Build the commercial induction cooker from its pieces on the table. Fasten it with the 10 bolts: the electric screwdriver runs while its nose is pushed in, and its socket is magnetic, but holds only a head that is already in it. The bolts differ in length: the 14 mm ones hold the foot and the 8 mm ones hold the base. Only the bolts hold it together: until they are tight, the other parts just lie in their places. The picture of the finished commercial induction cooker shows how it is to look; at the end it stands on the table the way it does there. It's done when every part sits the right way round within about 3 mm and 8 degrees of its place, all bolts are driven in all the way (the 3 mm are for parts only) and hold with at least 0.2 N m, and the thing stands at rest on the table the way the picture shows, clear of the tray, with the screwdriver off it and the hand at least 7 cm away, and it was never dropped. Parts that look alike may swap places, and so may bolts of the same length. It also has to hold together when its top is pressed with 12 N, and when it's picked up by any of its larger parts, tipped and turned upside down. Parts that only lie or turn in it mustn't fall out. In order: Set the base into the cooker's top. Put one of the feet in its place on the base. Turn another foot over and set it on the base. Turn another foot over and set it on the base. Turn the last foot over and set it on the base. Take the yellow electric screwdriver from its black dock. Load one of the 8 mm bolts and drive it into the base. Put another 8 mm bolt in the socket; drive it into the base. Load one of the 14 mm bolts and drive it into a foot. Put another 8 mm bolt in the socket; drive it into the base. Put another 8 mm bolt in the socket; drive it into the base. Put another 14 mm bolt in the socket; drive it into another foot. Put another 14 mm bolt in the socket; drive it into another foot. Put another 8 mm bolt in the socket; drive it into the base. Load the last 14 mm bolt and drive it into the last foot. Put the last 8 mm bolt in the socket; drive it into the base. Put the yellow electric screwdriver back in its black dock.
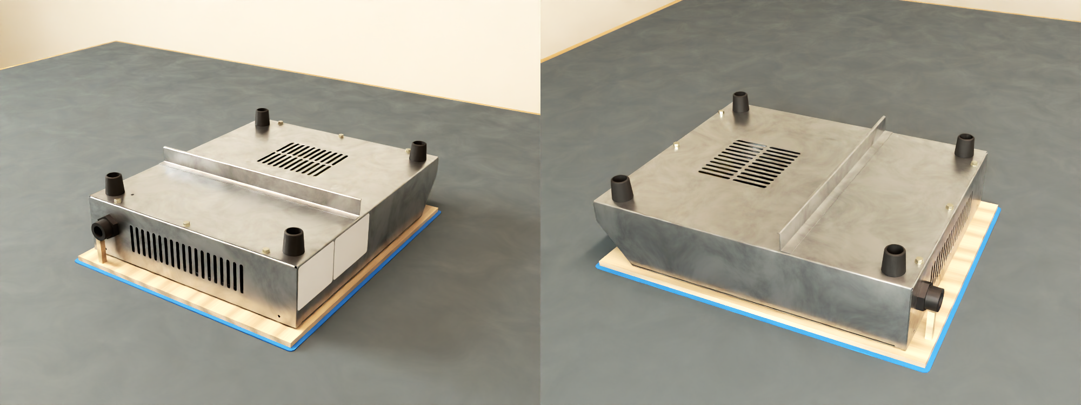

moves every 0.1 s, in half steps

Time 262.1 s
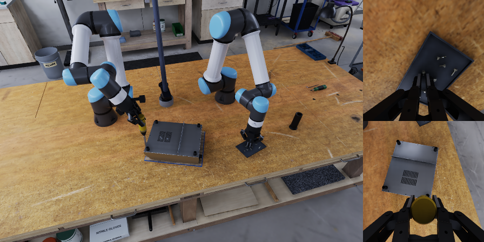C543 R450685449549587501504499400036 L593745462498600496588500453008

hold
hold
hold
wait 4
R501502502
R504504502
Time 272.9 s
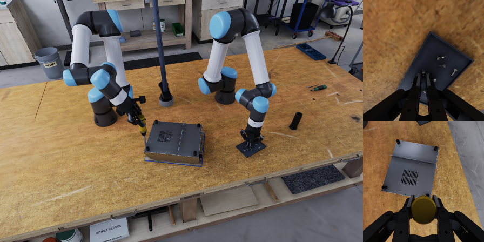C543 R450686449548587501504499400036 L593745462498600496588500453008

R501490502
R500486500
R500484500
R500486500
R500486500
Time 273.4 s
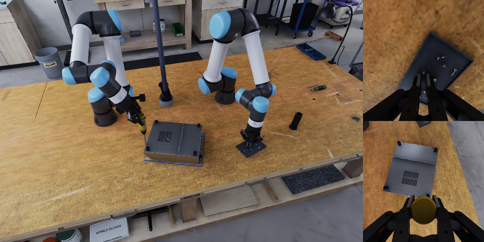C543 R450683450548587501504499400036 L593745462498600496588500453008

R500486500
R500486500
R499488498
R499488498
R500488500
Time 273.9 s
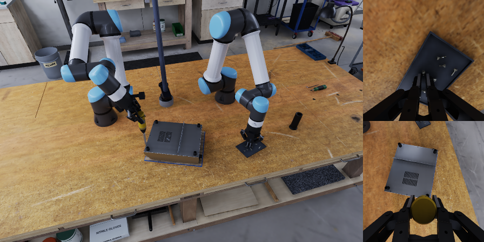C543 R450680449548587501504499400036 L593745462498600496588500453008

hold
R500496500
hold
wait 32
L500502500501500502495
hold
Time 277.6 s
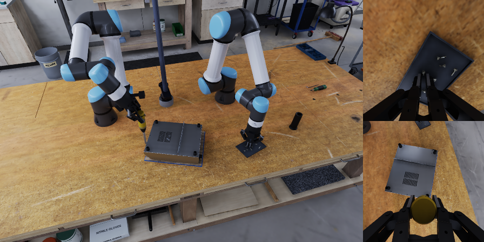C543 R450679449548587501504499400036 L593745462498600496588500453005

L500502500500500500494
hold
hold
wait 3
L500500500500500500508
L500498500
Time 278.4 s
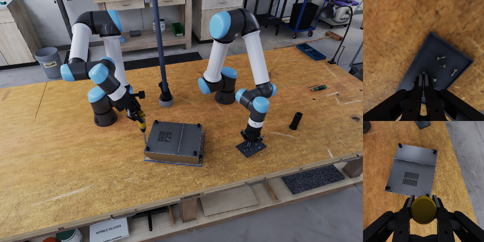C543 R450679449548587501504499400036 L593745462498600496588500453002

hold
L500498500
hold
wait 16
R503498500 L500498500
R512496499 L500494500
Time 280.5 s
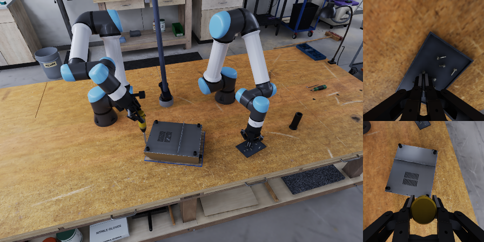C543 R450679449548587501504499400036 L593745462498600496588500453003

R529494499 L499486498502498499500
R549490500 L493476497506496498500
R570486500 L487460495515488494500
R587486498 L481448491523482491500
R598486500 L472440488532474490500
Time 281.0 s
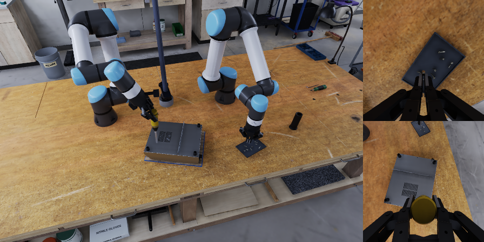C543 R468677449547588502504500400036 L589735460503600509593500463003

R602486502 L464438486539468490500
R602484502 L460440484544466489500
R602484502 L461448483546466492500
R602484502 L461456483547466494500
R600484501 L460464484548466498500
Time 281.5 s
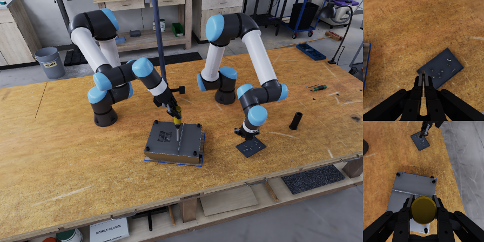C543 R496673449548588502504499400036 L579720456504588547600499493003

R600482501 L458470485547466501500
R599482499 L460476484547464504500
R598480500 L459480483545464508500
R598482500 L459488483545464512500
R602482499 L457494481546464514500
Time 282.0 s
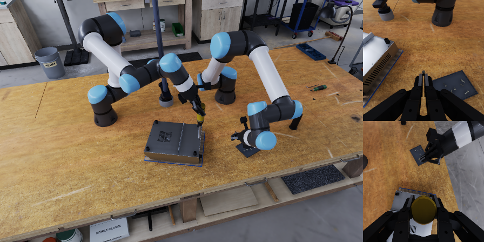C543 R524669449547588502504500400036 L567714452480563575597500525003

R598484500 L457502481545464515500
R588488500 L457506481543464519500
R570494500 L459512480542464522500
R550500499 L460520477542464525500
R529502499 L459526480540464526500
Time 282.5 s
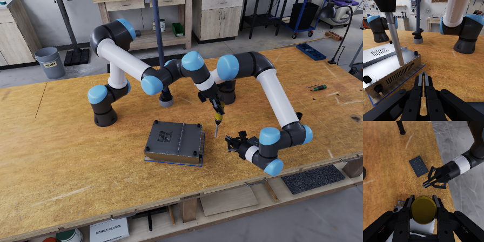C543 R543668449548588502504499400036 L555717446447526581584500554003

R510502500 L460530484534466525500
R502502499 L462530488529470524500
L464522498521476520500
L467514506514484512500
L475506510506492505500
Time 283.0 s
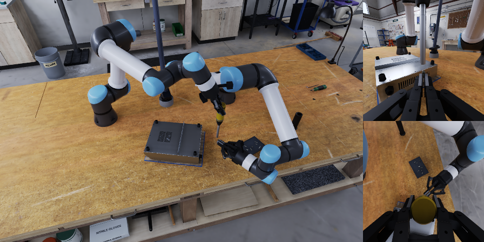C543 R544669449548587501504499400036 L546722446430500571571500570003

L484502511
L493500507
L497500502
hold
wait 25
R499500498
